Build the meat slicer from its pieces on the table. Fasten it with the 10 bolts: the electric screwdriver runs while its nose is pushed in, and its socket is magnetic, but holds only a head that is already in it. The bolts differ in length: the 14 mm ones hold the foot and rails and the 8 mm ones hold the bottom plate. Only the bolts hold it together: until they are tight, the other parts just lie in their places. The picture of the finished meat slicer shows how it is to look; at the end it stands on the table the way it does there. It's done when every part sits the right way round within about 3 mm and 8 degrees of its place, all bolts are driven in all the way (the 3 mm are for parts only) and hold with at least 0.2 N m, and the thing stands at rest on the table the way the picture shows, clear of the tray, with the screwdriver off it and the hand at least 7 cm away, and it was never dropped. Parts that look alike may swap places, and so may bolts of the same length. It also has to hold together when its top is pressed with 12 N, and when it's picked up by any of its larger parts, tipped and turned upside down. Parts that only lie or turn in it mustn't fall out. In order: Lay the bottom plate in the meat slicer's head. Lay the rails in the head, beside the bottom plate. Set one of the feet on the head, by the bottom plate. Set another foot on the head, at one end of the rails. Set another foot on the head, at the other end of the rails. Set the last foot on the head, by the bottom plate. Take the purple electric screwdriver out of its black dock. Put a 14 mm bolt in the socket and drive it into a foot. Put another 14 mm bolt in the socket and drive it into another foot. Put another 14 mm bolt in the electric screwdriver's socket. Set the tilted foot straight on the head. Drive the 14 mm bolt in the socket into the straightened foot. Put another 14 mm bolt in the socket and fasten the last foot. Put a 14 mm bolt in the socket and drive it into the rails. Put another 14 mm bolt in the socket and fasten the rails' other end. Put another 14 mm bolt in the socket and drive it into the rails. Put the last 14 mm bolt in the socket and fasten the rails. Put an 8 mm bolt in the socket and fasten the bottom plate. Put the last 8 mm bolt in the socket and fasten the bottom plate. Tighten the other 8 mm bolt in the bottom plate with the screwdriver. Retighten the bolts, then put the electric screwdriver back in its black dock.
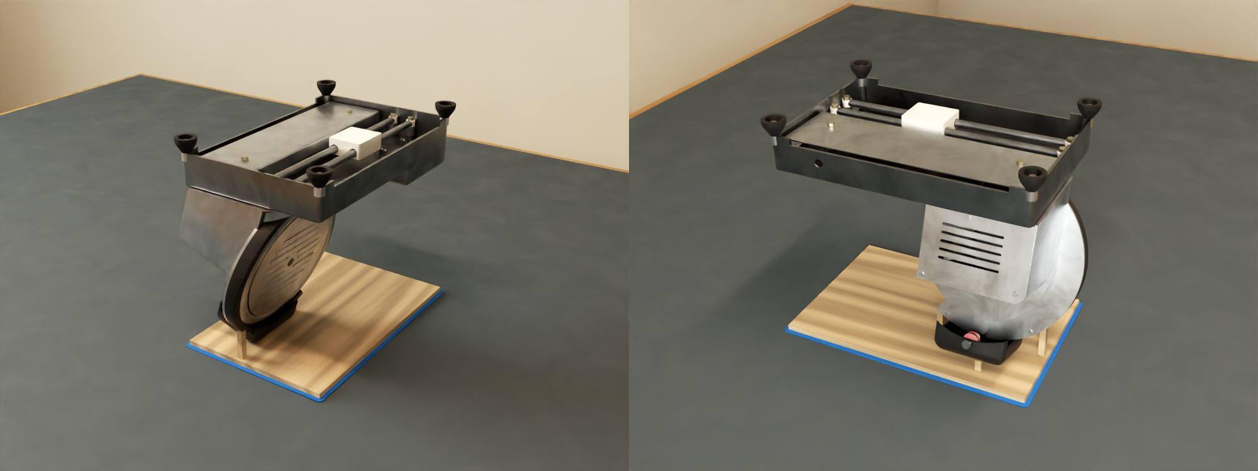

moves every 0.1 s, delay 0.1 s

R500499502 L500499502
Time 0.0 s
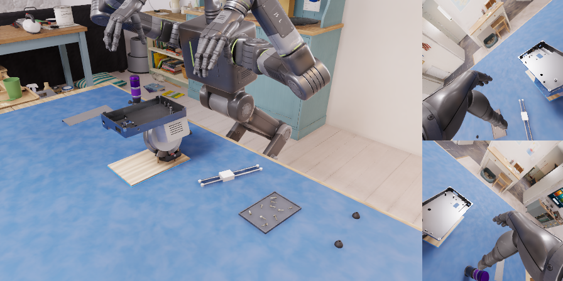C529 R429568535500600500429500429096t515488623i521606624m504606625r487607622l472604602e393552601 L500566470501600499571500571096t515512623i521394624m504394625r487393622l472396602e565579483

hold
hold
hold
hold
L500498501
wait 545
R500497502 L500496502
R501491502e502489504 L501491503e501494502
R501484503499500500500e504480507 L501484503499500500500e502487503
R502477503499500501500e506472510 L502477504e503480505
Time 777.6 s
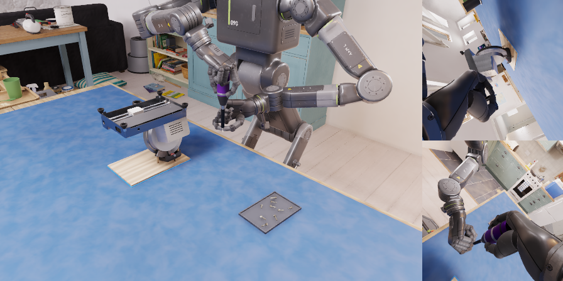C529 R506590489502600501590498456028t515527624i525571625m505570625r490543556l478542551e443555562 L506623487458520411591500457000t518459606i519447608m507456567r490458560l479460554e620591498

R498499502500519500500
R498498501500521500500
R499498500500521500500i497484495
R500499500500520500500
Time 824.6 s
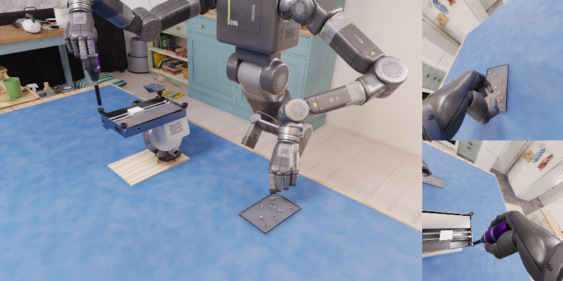C529 R415570485502600499518499402028t515527624i523571625m506570625r490543556l478542551e437559569 L542647444501600496532503595004t517467607i518439608m506456575r490460566l479461560e624582493

hold
Ri498484495
hold
hold
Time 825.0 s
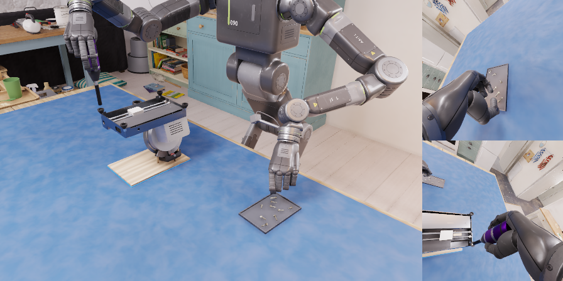C529 R415570485502600499518499402028t515527624i525570625m506570625r490543556l478542551e437559569 L542647444501600496532503595004t517467607i518439608m506456575r490460566l479461560e624582493

hold
hold
hold
Rt504531488
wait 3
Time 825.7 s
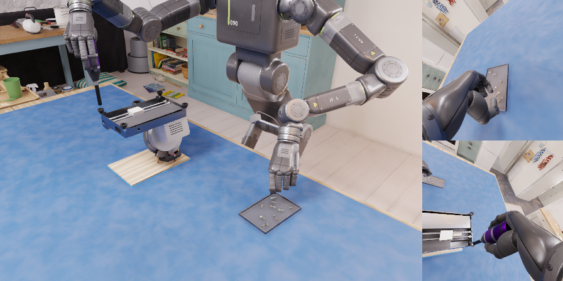C529 R415570485502600499518499402028t515527624i524570625m506570625r490543556l478542551e437559569 L542647444501600496532503595004t517467607i518439608m506456575r490460566l479461560e624582493

Rm499486495
hold
hold
hold
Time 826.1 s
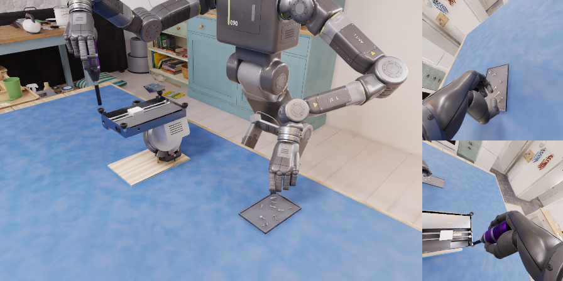C529 R415570485502600499518499402028t516527624i524571625m506570625r490543556l478542551e437559569 L542647444501600496532503595004t517467607i518439608m506456575r490460566l479461560e624582493

hold
hold
hold
hold
hold
hold
hold
hold
hold
hold
hold
hold
hold
hold
Rt503531488
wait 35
Rt502531488
hold
hold
Rt503531488
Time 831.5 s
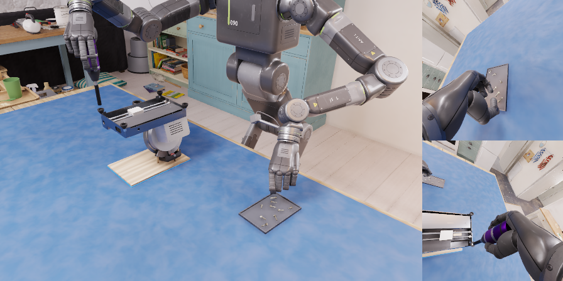C529 R415570485502600499518499402028t515527624i524571625m505570625r490543556l478542551e437559569 L542647444501600496532503595004t517467607i518439608m506456575r490460566l479461560e624582493

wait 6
Rt504531488
hold
hold
hold
hold
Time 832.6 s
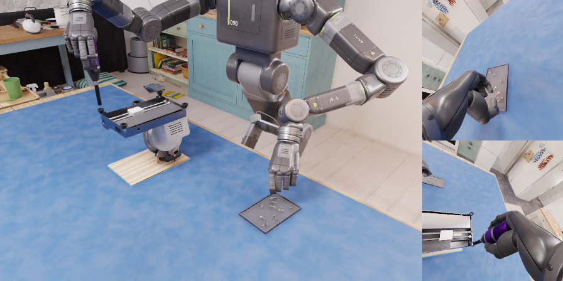C529 R415570485502600499518499402028t515527624i524571625m505570625r490543556l478542551e437559569 L542647444501600496532503595004t517467607i518439608m506456575r490460566l479461560e624582493

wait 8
Ri497483495
Rm501486495
hold
hold
hold
hold
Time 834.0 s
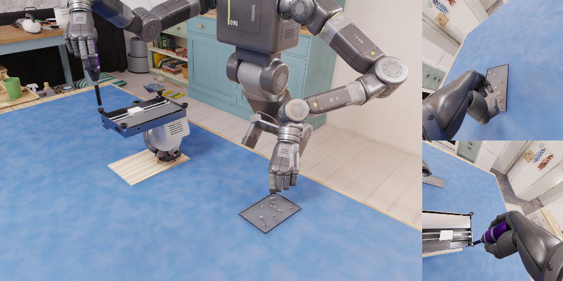C529 R415570485502600499518499402028t516527624i523571625m507570625r490543556l478542551e437559569 L542647444501600496532503595004t517467607i518439608m506456575r490460566l479461560e624582493

hold
hold
hold
hold
hold
Ri498484495
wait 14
L500502502500501500500
L501506502500502500500
L501510502500502500500
L501512502499502501500
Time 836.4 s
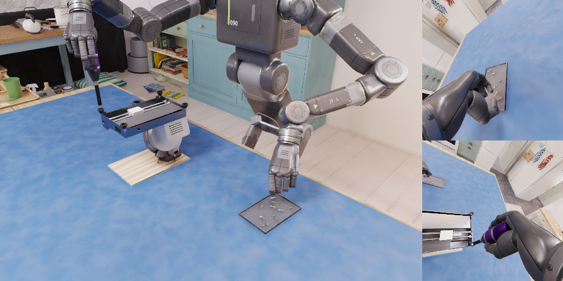C529 R415570485502600499518499402028t516527624i523571625m507570625r490543556l478542551e437559569 L542648444501600497533503594004t517467607i518439608m506456575r490460566l479461560e624582494

L501513502499502501500
L501512502500502500500
L501509501500502500500
L500507501
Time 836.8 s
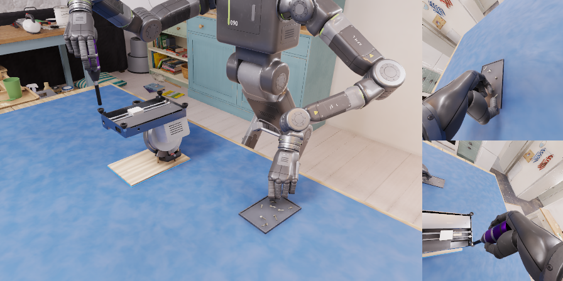C529 R415570485502600499518499402028t516527624i523571625m507570625r490543556l478542551e437559569 L543654444500600496536503593004t517467607i518439608m506456575r490460566l479461560e624584495

L500505501
L500503501
L501503501
L501504501
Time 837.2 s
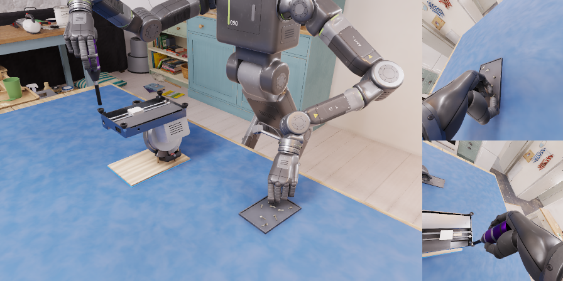C529 R415570485502600499518498402028t516527624i523571625m507570625r490543556l478542551e437559569 L542656444500600496537504593003t517466606i518439607m506456575r490460566l479461560e623585496

Rm499486495
Lt500499501i500501501
L501504502t500498500i500501500m500500499l500500499
Lt501496499i501503499m500500497r500500497l500500498
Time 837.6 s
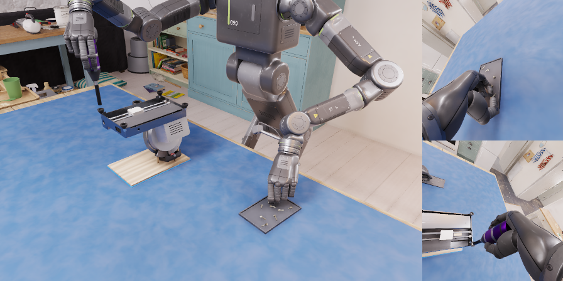C529 R415570486502600499518498402028t516527624i523571625m506570625r490543556l478542551e437559569 L542656444499600496537504593002t517466606i518440607m506456574r490460566l479461560e623585496

Lt501495498i501504498l501500497
Lm500500497r500500497l501499497
Rt502531487 Lt500497499i500502500m500500497r500500497l501499497
Lt500499500m500500497r500500497
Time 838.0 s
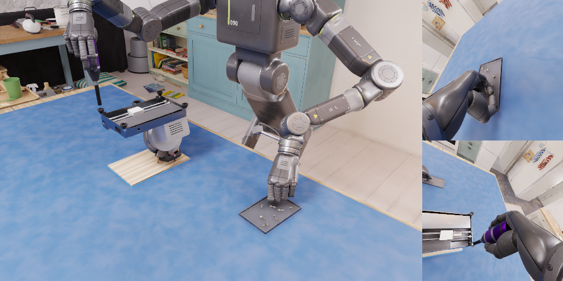C529 R415570485502600499518499402028t516527624i523571625m505570625r490543556l478542551e437559569 L542656444499600496536504593000t518461604i519445605m506456571r490460563l479461556e623585496

Lt500498500i500501501m500500497r500500497l500500498
Rt502531488 Lt500498500i500502501m500500497r500499497l500500498
Lt500497499m500500497l500500498
Rt503531488 Lt500496499i500502500m500500497r500499497l500499498
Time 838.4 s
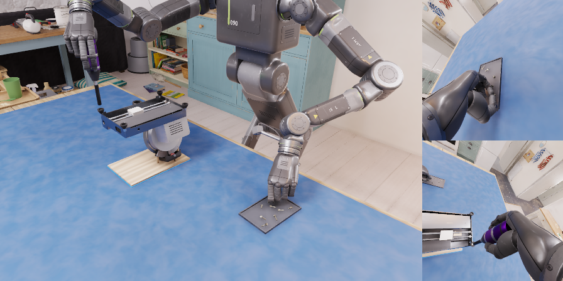C529 R415570485502600499518498402028t515527624i523571625m505570625r490543556l478542551e437559569 L542656444499600496536504593000t518461605i519446605m507456567r490459559l479460554e623585496

Li500502500m500500497
Lr500499498l500499499
Li500503499m500499498l500499499
Lt500496498r500499499
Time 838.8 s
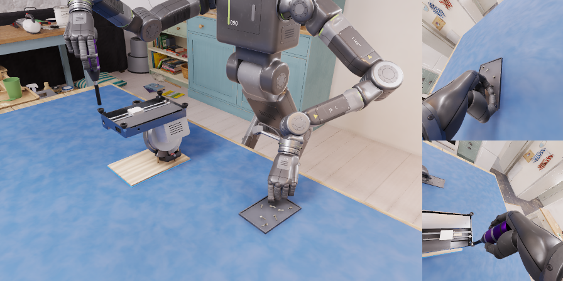C529 R415570485502600499518498402028t515527624i523571625m505570625r490543556l478542551e437559569 L542656444499600496537504593000t518460605i519446606m507456564r490458557l478459552e623585496

Lr499499499
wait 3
Lr500499500
hold
Lt500496499
L501501502t500497499i500502499
L501500502i500502500
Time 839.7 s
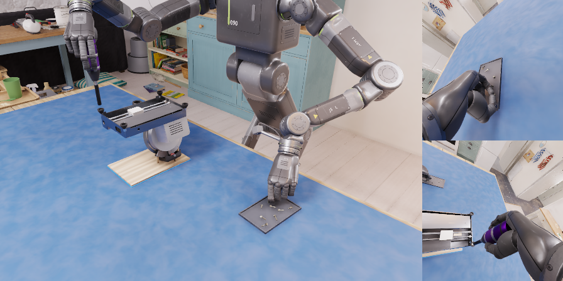C529 R415570485502600499518498402028t515527624i523571625m505570625r490543556l478542551e437559569 L542656444499600496537504593000t518460605i519446606m507455563r490457556l478458551e623586496

L501498502t500498500m500500501
L501495502i500501500r500501501
L501489501i500502499m500500502l501500501
L500482501t500498499
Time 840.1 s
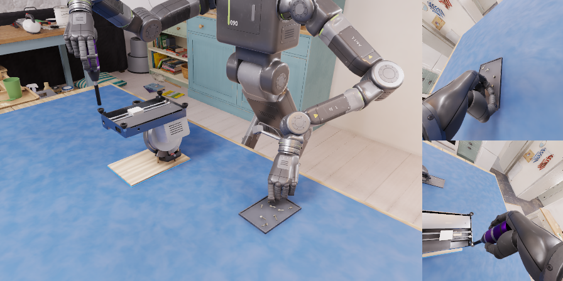C529 R415570485502600499518499402028t515527624i523571625m505570625r490543556l478542551e437559569 L543656444500600496537504593000t518460606i519446607m507455563r490457556l478458551e623585496

L500481501m500500502r500500501l501501502
L500483501r500500501
L500488501r500500501
Lm500501501
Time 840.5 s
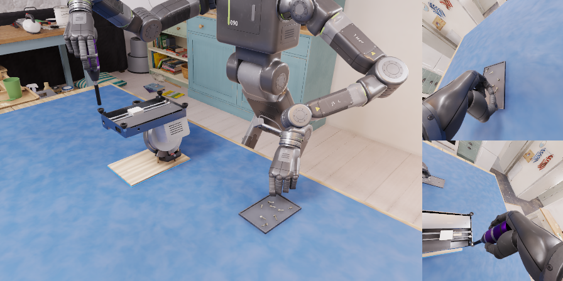C529 R415570485502600499518498402028t515527624i523571625m505570625r490543556l478542551e437559569 L543649444500600496536504593000t518460606i519446607m507455565r490458558l479459553e625581494

Lr500500501
hold
hold
hold
hold
Lt500499499
Lm500500501
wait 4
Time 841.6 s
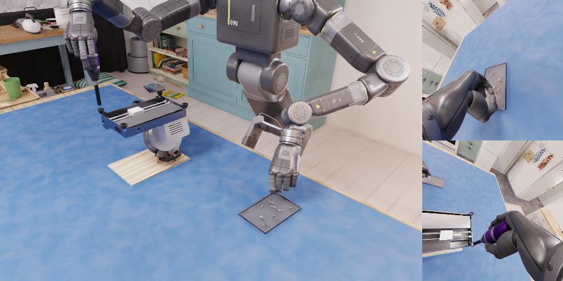C529 R415570485502600499518499402028t515527624i523571625m505570625r490543556l478542551e437559569 L543648444500600496536504593000t518460606i519446607m507456567r490458559l479460553e625581494

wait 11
Lt500499500
hold
L500498502
R504497501497502501500 L500497502498501499500
R508495500494506501500 L499495503497502499500
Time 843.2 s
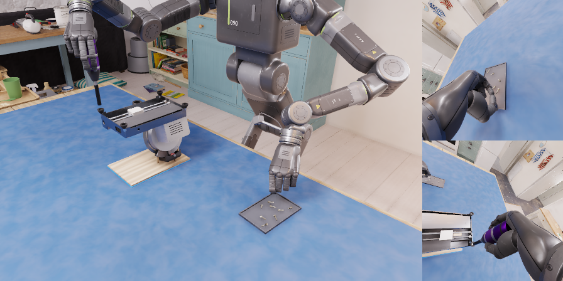C529 R415570485502600499518498402028t515527624i523571625m505570625r490543556l478542551e437559569 L543648444500600496536504593000t518460606i519446607m507456567r490458559l479460553e625581494

R515494499488511502500e500529515 L496492505495505498500
R521492499483515503500e497534524 L494489507493508497500
R531490498478519504500e495538532 L492487509490511495500
R538489496473521505500e496535534 L489485511487513494500
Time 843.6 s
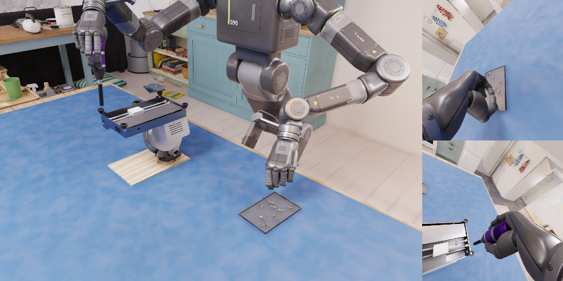C529 R421568484497598481501481402028t515527624i523571625m505570625r490543556l478542551e437569575 L541645445503599488544509589000t518460606i519446607m507456567r490458559l479460553e625580494

R545490495470519505500e504537529 L486484513485515494500
R549491496469515505500e514537521 L483482515483517493500
R551494498471507505500e517536518 L480484516480520492500
R551497500474498506500 L476484517478521492500t500498499
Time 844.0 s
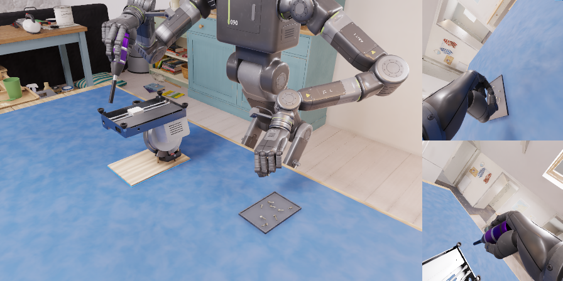C529 R438565480481583447481444419028t515527624i523571625m505570625r490543556l478542551e438584586 L536639450507594466563522574000t518460606i519447607m507456567r490458559l479460553e625581494

R547502504481487507500 L473487520477522492500
R544506506488478508500 L471489522476522492500
R540508508496471509500e474485525 L472492522476521492500
R537510509503468509500 L473494522477520492500
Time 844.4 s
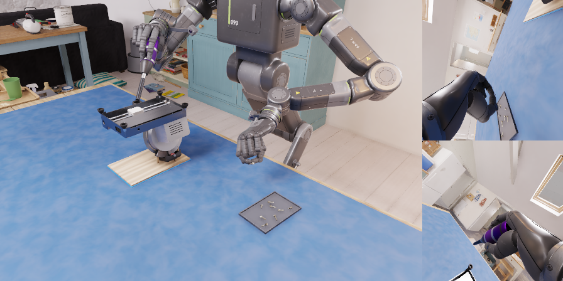C529 R457566481487566426503426433028t515527624i523571625m505570625r490543556l478542551e443594594 L525634456502578437585532543000t518460606i519447607m507456567r490458559l479460553e623586496

R536511509511467508500 L474495524477520492500e492511503
R537511509517470507500 L476495527478520492500
R541508507524477506500 L479493531478521491500
R547506506529483505500 L482490534477521490500
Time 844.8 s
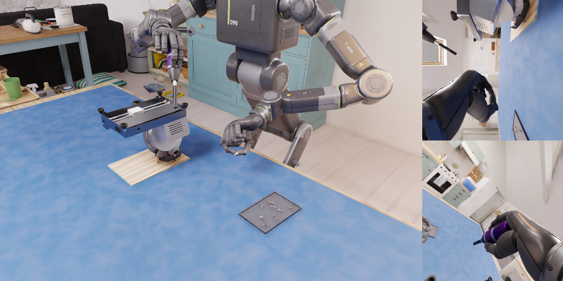C529 R474571484509577437539439431028t515527624i523570624m505570625r490543556l478542551e428577598 L514631465490555417595529507000t518460606i519447607m507456567r490458559l479460553e619591498

R553504505533491505500 L485489538477521490500
R553504505533499506500 L488488539479521490500
R548504503530505506500 L491489537481519491500
R539507502525507505500 L494489532484516492500
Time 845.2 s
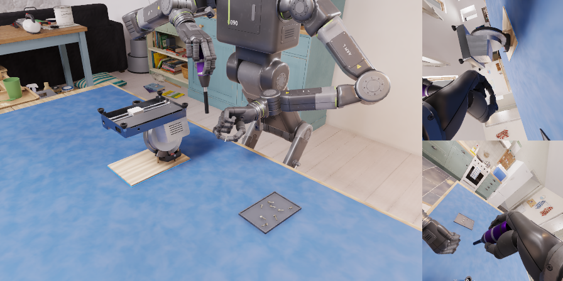C529 R494575487507597476549476416028t515527624i523570624m505570625r490543556l478542551e430560579 L508626479470531410595512473000t518460606i519447607m507456567r490458559l479460553e619592499

R527511501518507503500 L496491524489512494500
R516515501511505502500 L497493516493508496500
R507517501 L498496508496504498500
R502517502
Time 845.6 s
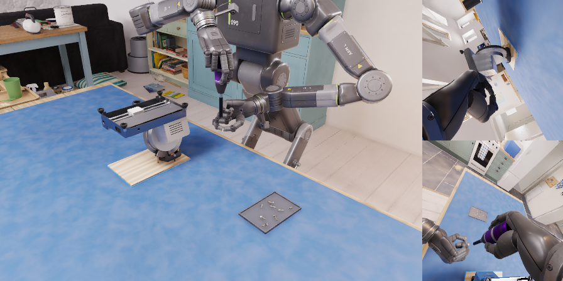C529 R505581488502600499543498410028t515527624i523571624m505570625r490543556l478542551e440553565 L506623487459520411591500458000t518460606i519447607m507456567r490458559l479460553e619590498

R500513501500500500500
R500508501e500502500
R500503500
R500500501
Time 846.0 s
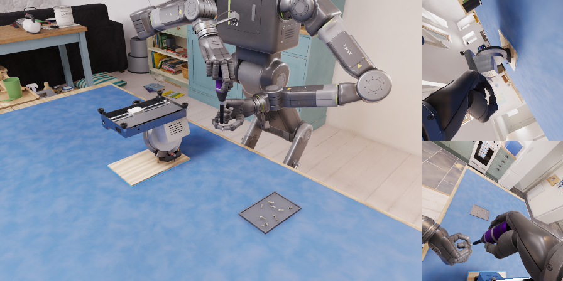C529 R505586488502600499543499410028t515527624i523571624m505570625r490543556l478542551e440556565 L506623488458520411590500457000t518460606i519447607m507456567r490458559l479460553e619590497

hold
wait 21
Rt502531488
hold
hold
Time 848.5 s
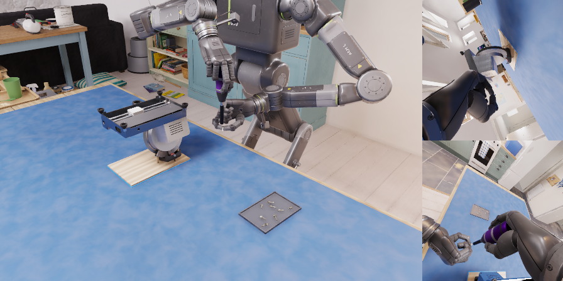C529 R505586488502600499543499410028t515527624i523571624m505570625r490543556l478542551e440556565 L506623488458520411590500457000t518460606i519447607m507456567r490458559l479460553e619590497

Rt503531488
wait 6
Lt501498499
hold
hold
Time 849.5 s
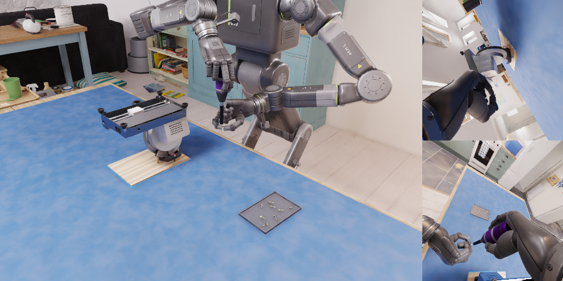C529 R505586488502600499543499410028t515527624i523570624m505570625r490543556l478542551e440556565 L506623488458520411590500457000t518460606i519447607m507456567r490458559l479460553e619590497

Lt500498499
hold
Rt504531488
hold
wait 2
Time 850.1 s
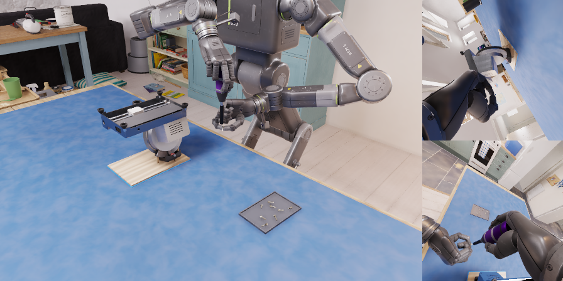C529 R505586488502600499543499410028t515527624i523571624m505570625r490543556l478542551e440556565 L506623488458520411590500457000t518460606i519447607m507456567r490458559l479460553e619590497

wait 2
R500499502500502500500t503531488
R500500503500507500500
R501501504500511500500
R502502505500513500500
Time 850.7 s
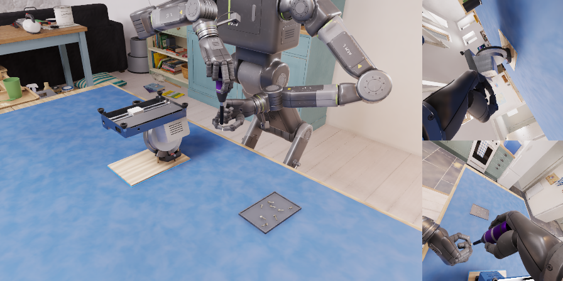C529 R505587488502600499539499408028t515527624i523571624m505570625r490543556l478542551e440556565 L506623488458520411590500457000t518460606i519447607m507456567r490458559l479460553e619590497

R502502504499513500500
R501501503499513500500
R501500501500513500500
R501500501500513500500
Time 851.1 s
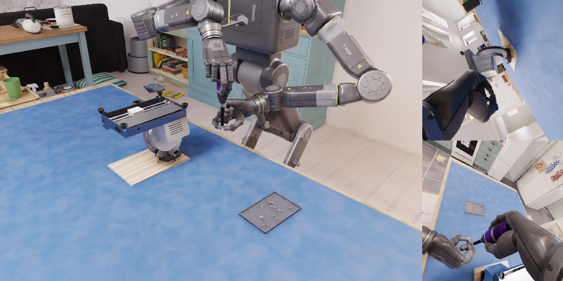C529 R506588489502600498522498403028t515527624i523571624m505570625r490543556l478542551e441557565 L506623488458520411590500457000t518460606i519447607m507456567r490458559l479460553e619590497

R501501501500511500500
R500501502
R499500503
R498499502
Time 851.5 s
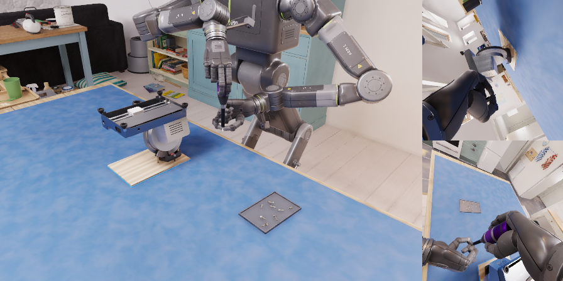C529 R506589489502600499508499400028t515527624i523571624m505570625r490543556l478542551e443558563 L506623488458520411590500457000t518460606i519447607m507456567r490458559l479460553e619590497

R498499501
R498499500
R499499500500499500500
R499499499500496500500
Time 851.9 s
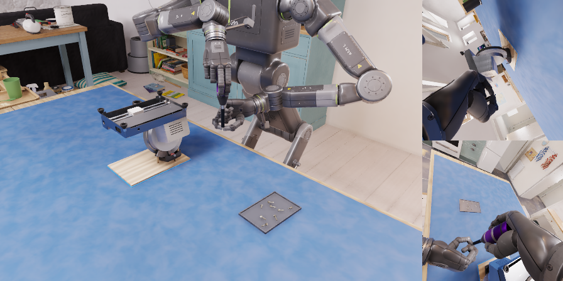C529 R506590489502600499508499400028t515527624i523571624m505570625r490543556l478542551e442558563 L506623488458520411590500457000t518460606i519446607m507456567r490458559l479460553e619590497

R500499499500498500500
R501499500500505500500
Li500501500
R502498503500497500500
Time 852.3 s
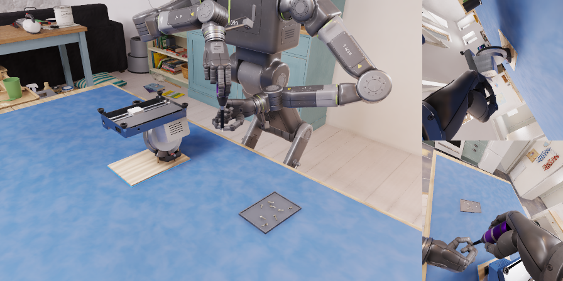C529 R506590489502600499509499400028t515527624i523571624m505570625r490543556l478542551e443558563 L506623488458520411590500457000t518459606i519447606m507456567r490458559l479460553e619590497

R499498501500500500500
hold
R499498500
hold
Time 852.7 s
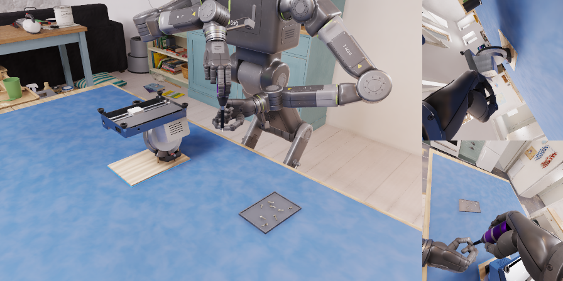C529 R506590489502600499507499400028t515527624i523571624m505570625r490543556l478542551e443558563 L506623488458520411590500457000t518459606i519447607m507456567r490458559l479460553e619590497

hold
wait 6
L500500501
L500502501
L499504501
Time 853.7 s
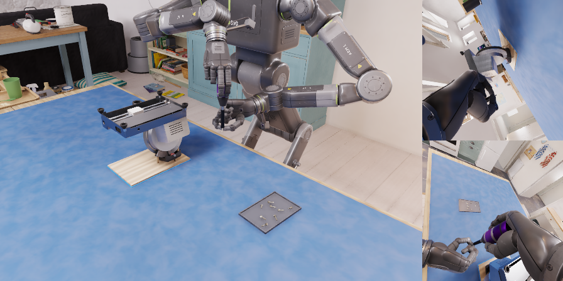C529 R506590489502600499506499400028t515527624i523571624m505570625r490543556l478542551e443558563 L506623488458520411590500457000t518459606i519447607m507456567r490458559l479460553e619590497

L499505501
L499505501
L500505501
L500505503
